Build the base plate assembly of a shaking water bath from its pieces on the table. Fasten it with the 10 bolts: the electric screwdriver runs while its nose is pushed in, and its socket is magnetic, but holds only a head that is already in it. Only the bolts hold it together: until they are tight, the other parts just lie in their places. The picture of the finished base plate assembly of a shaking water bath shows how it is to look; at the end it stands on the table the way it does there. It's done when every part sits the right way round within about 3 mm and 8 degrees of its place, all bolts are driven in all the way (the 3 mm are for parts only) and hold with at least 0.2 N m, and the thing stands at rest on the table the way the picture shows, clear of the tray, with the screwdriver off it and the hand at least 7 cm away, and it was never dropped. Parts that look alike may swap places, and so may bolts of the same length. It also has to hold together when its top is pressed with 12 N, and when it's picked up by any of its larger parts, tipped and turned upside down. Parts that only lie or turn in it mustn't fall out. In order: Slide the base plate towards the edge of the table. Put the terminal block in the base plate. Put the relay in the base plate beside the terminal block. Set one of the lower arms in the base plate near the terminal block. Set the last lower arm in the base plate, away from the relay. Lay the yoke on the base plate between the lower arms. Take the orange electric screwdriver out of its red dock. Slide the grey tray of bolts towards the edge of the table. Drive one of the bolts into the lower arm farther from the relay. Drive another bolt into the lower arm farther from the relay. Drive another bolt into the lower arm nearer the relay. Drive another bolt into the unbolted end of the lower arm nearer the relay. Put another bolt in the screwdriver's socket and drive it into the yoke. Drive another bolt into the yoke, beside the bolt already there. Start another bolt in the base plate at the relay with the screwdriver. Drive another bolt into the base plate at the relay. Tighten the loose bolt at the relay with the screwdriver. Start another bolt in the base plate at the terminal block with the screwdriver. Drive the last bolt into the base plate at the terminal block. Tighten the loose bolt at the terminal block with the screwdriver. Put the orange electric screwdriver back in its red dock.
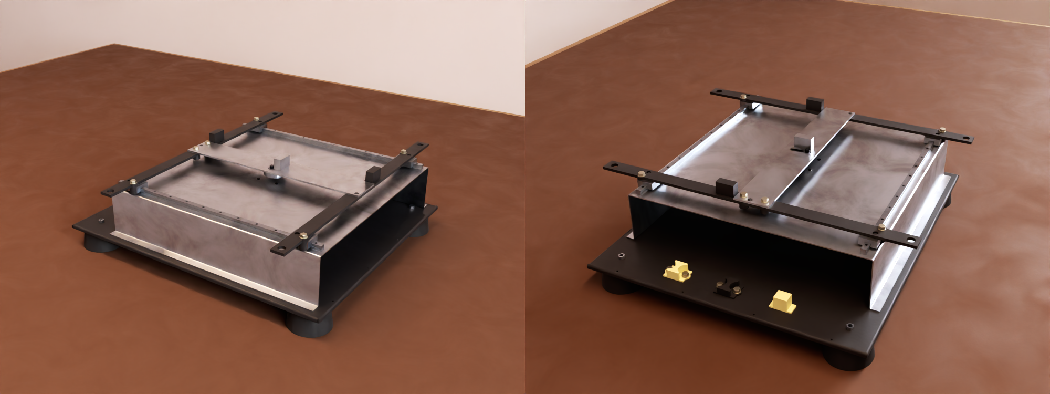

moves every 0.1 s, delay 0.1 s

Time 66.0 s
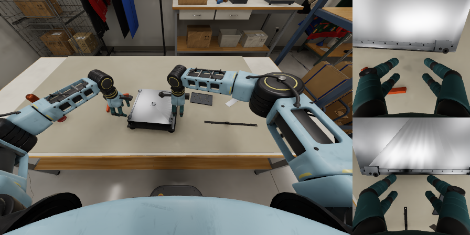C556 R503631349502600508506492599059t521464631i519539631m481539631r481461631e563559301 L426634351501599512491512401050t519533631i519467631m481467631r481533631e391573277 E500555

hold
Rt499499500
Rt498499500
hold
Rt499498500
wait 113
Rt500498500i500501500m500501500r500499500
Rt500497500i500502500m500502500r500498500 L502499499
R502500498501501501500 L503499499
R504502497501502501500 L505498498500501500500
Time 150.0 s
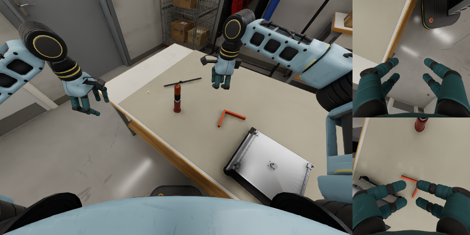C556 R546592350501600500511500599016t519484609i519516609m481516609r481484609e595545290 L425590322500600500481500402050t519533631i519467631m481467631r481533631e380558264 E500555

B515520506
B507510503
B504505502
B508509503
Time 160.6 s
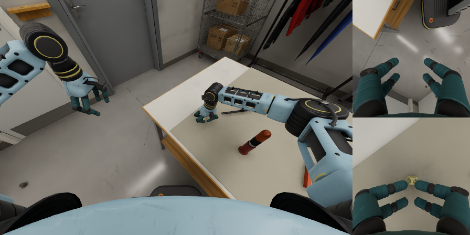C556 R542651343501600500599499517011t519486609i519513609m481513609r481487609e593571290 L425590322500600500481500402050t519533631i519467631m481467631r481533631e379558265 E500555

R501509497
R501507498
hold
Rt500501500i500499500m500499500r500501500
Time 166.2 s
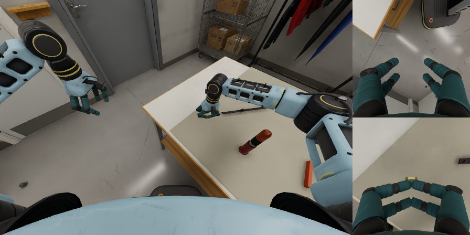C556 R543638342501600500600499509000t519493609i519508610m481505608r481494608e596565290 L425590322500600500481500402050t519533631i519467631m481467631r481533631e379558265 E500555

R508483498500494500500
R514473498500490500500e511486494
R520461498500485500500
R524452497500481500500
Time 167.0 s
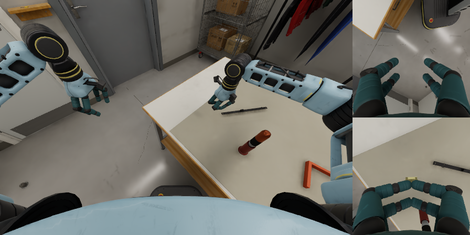C556 R555615341500600501591499541000t519493610i519508610m481505608r481494608e605557284 L424591322500600500481500402050t519533631i519467631m481467631r481533631e379558265 E500555

R531449495499476500500i500489490e513481486
R532454495499474500500
R535463495499472499500
R540472496499469499500i500489491
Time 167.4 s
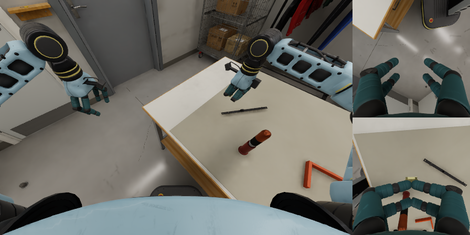C556 R565598339500600501575500566000t519493610i519508610m481505608r481494608e610551278 L424590322500600500481500402050t519533631i519467631m481467631r481533631e379558265 E500555

R546482497500465499500
R549490497500462500500
R550496495500461500500
R549498494499460500500
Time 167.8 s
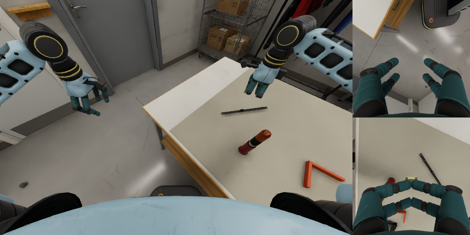C556 R581592338500600501542500591000t519493610i519508610m481505608r481495608e615549272 L424590322500600500481500402050t519533631i519467631m481467631r481533631e379558265 E500555

R549500493500460499500
R548501493500460499500
R548506493500461499500
R548513494500461499500
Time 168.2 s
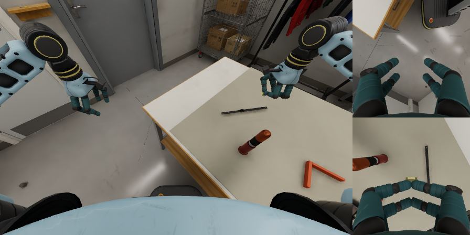C556 R598592336499600500495500600000t519493610i519508610m481505608r481495608e620551264 L424590322500600500481500402050t519533631i519467631m481467631r481533631e379558265 E500555

R548522495500462499500
R547530496500462499500
R546536496500463499500e504505491
R546539495500463499500
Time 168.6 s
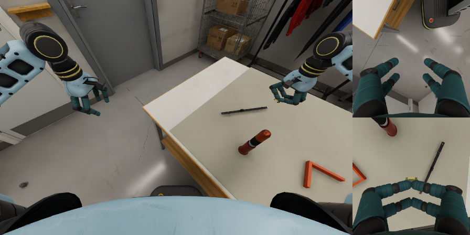C556 R615600335499600500451500587000t519493610i519508610m481505608r481495608e622553259 L424590322500600500481500402050t519533631i519467631m481467631r481533631e379558265 E500555

R544538494501465499500
R539534494501468499500
R531526494501475499500
R522518495500482499500
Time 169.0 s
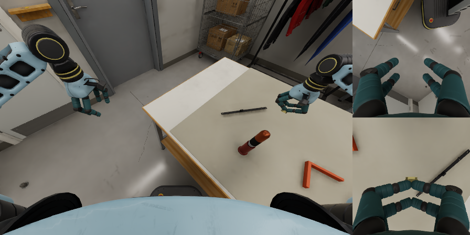C556 R631615333500600500418500557000t519493610i519507610m481505608r481495608e623556257 L424591322499600500481500402050t519533631i519467631m481467631r481533631e379558265 E500555

R513510497500489500500
hold
R501501499
R499500499501500499500
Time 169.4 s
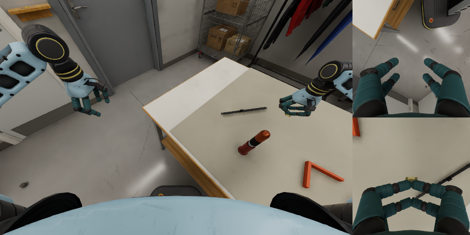C556 R634618332499600499413500549000t519493610i519507610m481505608r481495608e623557257 L424591322499600500481500402050t519533631i519467631m481467631r481533631e379558265 E500555

hold
hold
hold
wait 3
B495494494
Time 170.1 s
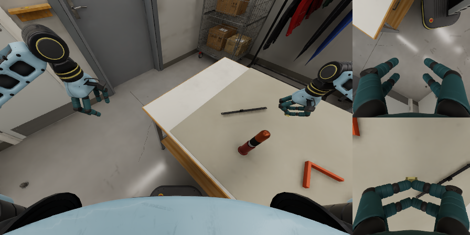C556 R634618332500600500413500549000t519493610i519507610m481505608r481495608e623557256 L424591322499600500481500402050t519533631i519467631m481467631r481533631e379558265 E500555

B486484482
B475472469
B466463459
B462458455
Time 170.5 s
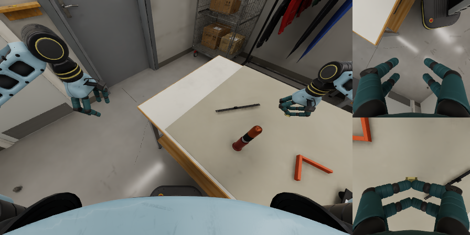C556 R635617331501600500413501549000t519493610i519507610m481505608r481495608e625557254 L425592322500600500481500402050t519533631i519467631m481467631r481533631e381558263 E500555

B463459455
B467464460
B475473469
B486484482
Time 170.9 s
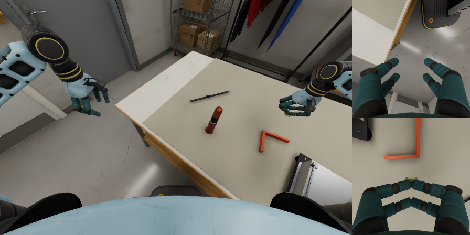C555 R634618332500600500413499549000t519493610i519507610m481505608r481495608e621557257 L424591323499600500481500402050t519533631i519467631m481467631r481533631e377559266 E500555

B494492491
B493487487
B485474475
B478461463
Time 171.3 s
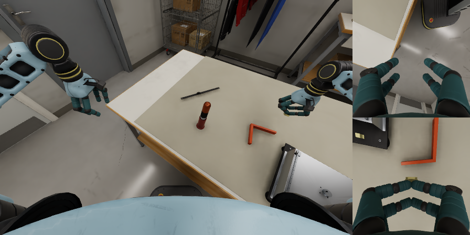C556 R635617332501600500413501549000t519493610i519507610m481505608r481495608e628557252 L425592322500600500481500402050t519533631i519467631m481467631r481533631e384558264 E500555

B473453456
R506501496500500501500 B471451454
B473454457
B479463464
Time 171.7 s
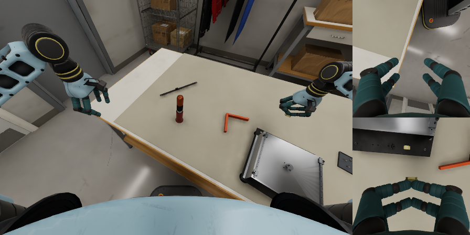C556 R634618332500600500413500549000t519493610i519507610m481505608r481495608e624557254 L424591322499600500481500402050t519533631i519467631m481467631r481533631e380558266 E500555

R494497501 B486475475
B493489489
hold
hold
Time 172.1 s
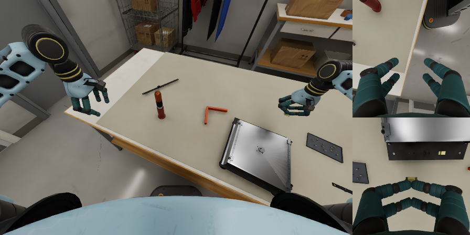C555 R633618333500600500413500549000t519493610i519507610m481505608r481495608e621557258 L423591323499600500481500402050t519533631i519467631m481467631r481533631e377559266 E500555

hold
hold
hold
hold
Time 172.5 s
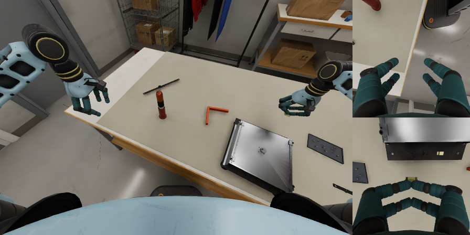C556 R635618332500600500413500549000t519493610i519507610m481505608r481495608e623557256 L425591322500600500481500402050t519533631i519467631m481467631r481533631e379558265 E500555

hold
hold
hold
hold
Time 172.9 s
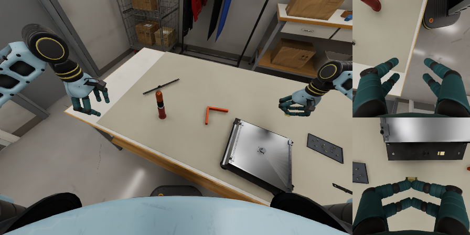C556 R634618332500600500413500549000t519493610i519507610m481505608r481495608e623557257 L424591322500600500481500402050t519533631i519467631m481467631r481533631e379558265 E500555

hold
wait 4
Ri500490492
hold
R499503499
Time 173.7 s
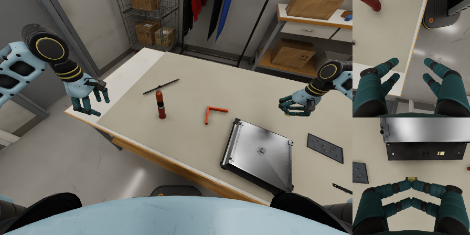C556 R634618332500600500413500549000t519493610i519507610m481505608r481495608e623557257 L424591322499600500481500402050t519533631i519467631m481467631r481533631e379558265 E500555

R499507499
R499513499
R500517499
R500523499
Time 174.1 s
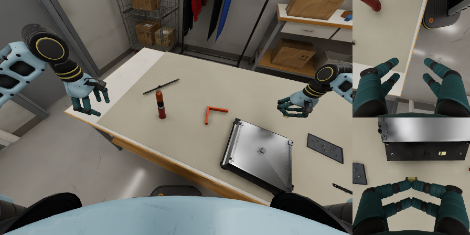C556 R634621332500600499413500549000t519493610i519507610m481505608r481495608e623557257 L424591322499600500481500402050t519533631i519467631m481467631r481533631e379558265 E500555

R499528498
R499532498
R499533497
R499530497
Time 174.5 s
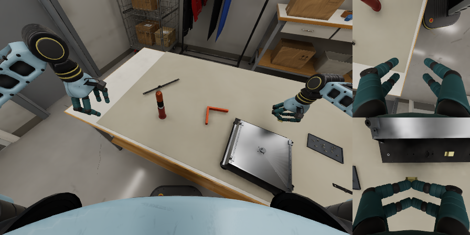C556 R634631332500600499413500549000t519493610i519507610m481505608r481495608e622560258 L424591322499600500481500402050t519533631i519467631m481467631r481533631e379558265 E500555

R499525497
R500518498
R500512498
hold
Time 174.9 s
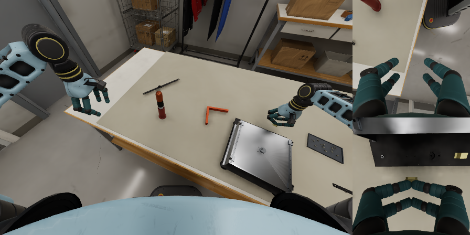C556 R634640331500600499413500549000t519493610i519507610m481505608r481495608e621563259 L424591322499600500481500402050t519533631i519467631m481467631r481533631e379558265 E500555

hold
hold
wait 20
R499500498t500507495
R498501495
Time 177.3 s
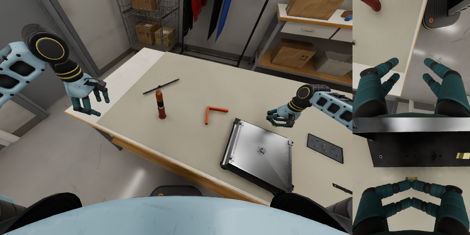C556 R634641331500600500413500549000t519493610i519507610m481505608r481495608e621563259 L424591322499600500481500402050t519533631i519467631m481467631r481533631e379558265 E500555

R496503491
R492506485
R490508480
R488510477
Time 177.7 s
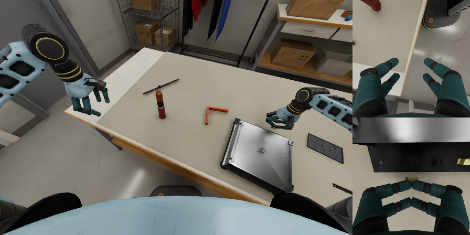C556 R633643328500600500413501549000t519493610i519507610m481505608r481495608e622563257 L424591322499600500481500402050t519533631i519467631m481467631r481533631e379558265 E500555

R490511479
R493510486
R496508493
R498506497
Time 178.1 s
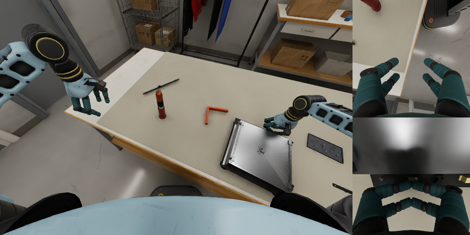C556 R629647322500600500413500549000t519493610i519508610m481505608r481495608e624562251 L424591323499600500481500402050t519533631i519467631m481467631r481533631e379558265 E500555

R499504499
R500502500
R500502500
R500502499501500500500
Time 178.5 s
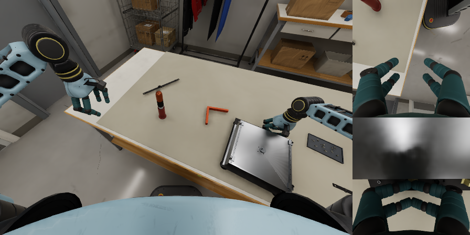C556 R629648322500600500413500549000t519493610i519508610m481505608r481495608e624562252 L424591323499600500481500402050t519533631i519467631m481467631r481533631e379558265 E500555

R500502499
hold
hold
Rr500506495
hold
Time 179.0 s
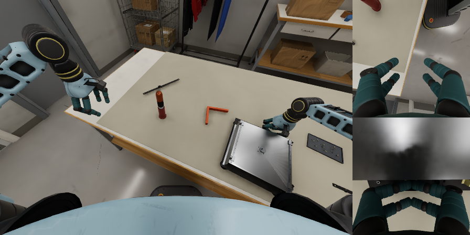C556 R629648322500600500413500549000t519493610i519508610m481505608r481495609e624563252 L424591323500600500481500402050t519533631i519467631m481467631r481533631e379558265 E500555

Rm500493495
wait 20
R500501500
hold
hold
hold
hold
hold
hold
hold
hold
hold
hold
Rt500503497i500495496m500496497r500504497
Rt500499500i500499500m500501500r500501500
Rt500498500i500502500m500502500r500498500
Rt500496500i500505500m500504500r500496500
Rt500490500i500511500m500509500r500490500
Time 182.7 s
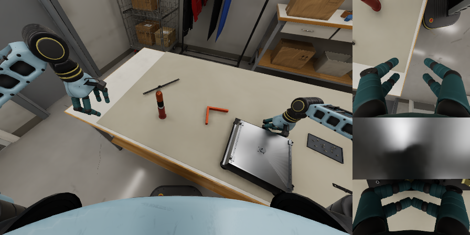C556 R629648322500600500413500549000t519492609i519508609m481507609r481493609e624563252 L424591323500600500481500402050t519533631i519467631m481467631r481533631e379558265 E500555

Rt500490500i500511500
Rt500495500i500505500
hold
hold
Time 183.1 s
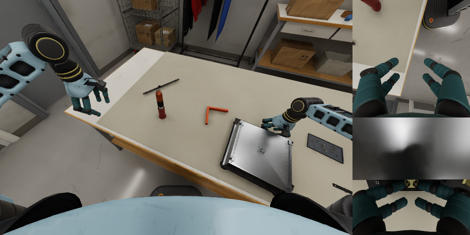C556 R629649322500600500413500549018t519483609i519517609m481515609r481484609e624563252 L424591323499600500481500402050t519533631i519467631m481467631r481533631e379558265 E500555

R500499499i500499500
R500498499
R500496499
R501492502
R503487507
R506484513
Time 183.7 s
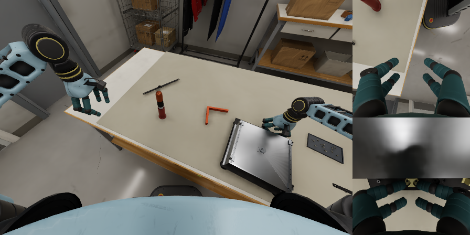C556 R630648322500600500413500549017t519484609i519516609m481515609r481484609e624562252 L424591323499600500481500402050t519533631i519467631m481467631r481533631e379558265 E500555

R510483520
R512485522
R511488520
R507491513
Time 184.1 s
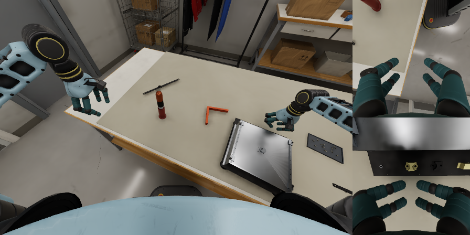C556 R633642328500600500413500549017t519484609i519516609m481515609r481484609e623563256 L424591323499600500481500402050t519533631i519467631m481467631r481533631e379558265 E500555

R503495506
hold
hold
hold
